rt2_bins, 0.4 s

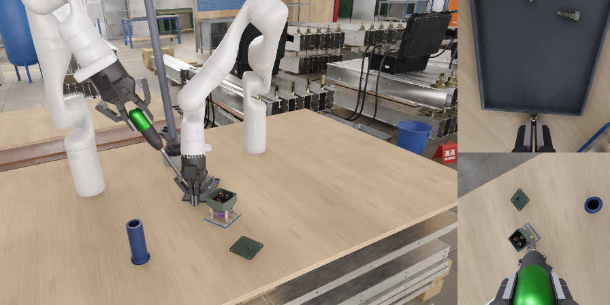R 411 -192 344, 12 41 -90, -24 -87 -43, 32. L 327 -45 27, 18 -12 -98, 54 84 0, 2. Camera 1184 -330 605, -82 39 -43, 45 89 -3

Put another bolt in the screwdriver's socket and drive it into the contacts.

0 128 126 103 128 126 128 254 128 127 140 127 130 132 255
